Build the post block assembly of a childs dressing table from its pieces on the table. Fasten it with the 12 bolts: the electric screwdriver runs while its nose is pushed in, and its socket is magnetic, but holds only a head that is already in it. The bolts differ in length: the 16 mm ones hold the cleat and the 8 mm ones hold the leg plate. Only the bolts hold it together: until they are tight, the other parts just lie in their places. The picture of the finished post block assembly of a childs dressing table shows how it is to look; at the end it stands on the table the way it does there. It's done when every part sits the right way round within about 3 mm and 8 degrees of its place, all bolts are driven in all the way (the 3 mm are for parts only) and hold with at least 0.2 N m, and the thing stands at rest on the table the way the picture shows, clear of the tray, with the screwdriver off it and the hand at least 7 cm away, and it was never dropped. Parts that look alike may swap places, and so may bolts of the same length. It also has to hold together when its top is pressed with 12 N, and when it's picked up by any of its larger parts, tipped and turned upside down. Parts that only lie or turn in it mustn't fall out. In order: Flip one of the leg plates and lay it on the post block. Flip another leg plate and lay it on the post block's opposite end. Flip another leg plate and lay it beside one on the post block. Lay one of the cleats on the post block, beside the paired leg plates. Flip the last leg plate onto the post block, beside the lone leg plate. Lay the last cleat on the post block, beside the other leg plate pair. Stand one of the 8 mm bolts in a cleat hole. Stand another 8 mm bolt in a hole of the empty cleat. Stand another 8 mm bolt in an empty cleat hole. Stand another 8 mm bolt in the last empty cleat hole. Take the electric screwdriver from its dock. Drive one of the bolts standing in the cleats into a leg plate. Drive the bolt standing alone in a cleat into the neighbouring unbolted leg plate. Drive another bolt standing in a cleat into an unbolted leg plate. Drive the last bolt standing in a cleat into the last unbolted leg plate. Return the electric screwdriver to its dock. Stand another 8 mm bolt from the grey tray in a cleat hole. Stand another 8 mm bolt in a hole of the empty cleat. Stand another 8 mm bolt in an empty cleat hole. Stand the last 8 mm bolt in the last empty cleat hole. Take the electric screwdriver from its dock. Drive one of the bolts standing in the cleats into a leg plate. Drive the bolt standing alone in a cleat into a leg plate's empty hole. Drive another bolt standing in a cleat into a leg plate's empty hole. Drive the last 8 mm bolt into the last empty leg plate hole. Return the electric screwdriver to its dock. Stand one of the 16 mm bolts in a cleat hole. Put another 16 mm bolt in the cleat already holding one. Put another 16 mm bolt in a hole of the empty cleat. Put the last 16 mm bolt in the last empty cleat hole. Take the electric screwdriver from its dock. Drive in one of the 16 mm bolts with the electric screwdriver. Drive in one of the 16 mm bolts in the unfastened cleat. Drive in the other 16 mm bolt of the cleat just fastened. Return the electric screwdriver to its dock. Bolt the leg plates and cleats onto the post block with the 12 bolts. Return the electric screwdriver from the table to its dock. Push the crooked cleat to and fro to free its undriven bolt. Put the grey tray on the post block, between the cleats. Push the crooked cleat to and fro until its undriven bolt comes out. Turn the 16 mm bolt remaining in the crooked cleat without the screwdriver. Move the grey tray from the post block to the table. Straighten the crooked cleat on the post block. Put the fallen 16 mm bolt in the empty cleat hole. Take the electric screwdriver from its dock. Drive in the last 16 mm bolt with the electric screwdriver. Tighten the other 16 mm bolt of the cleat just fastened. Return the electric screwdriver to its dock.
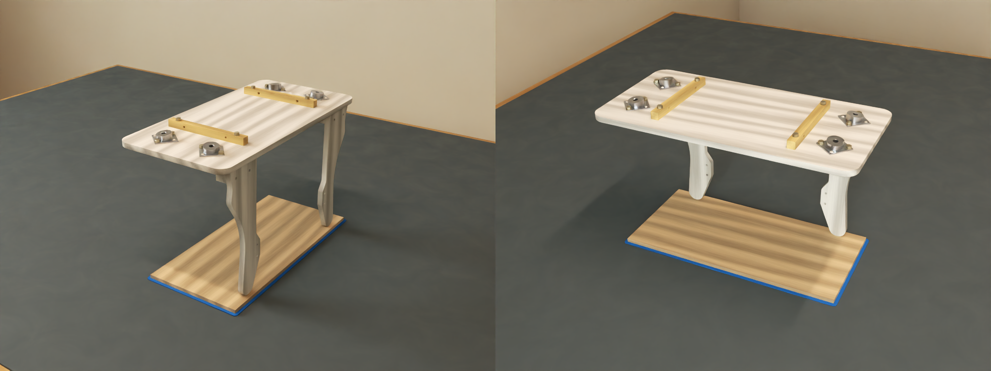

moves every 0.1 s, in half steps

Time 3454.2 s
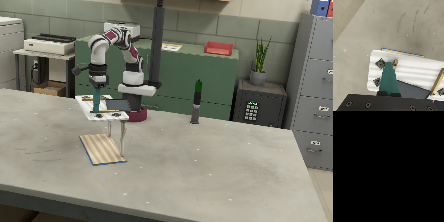C519 R442616576499600501452499587000

R501510502
hold
hold
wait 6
R500500500500500500514
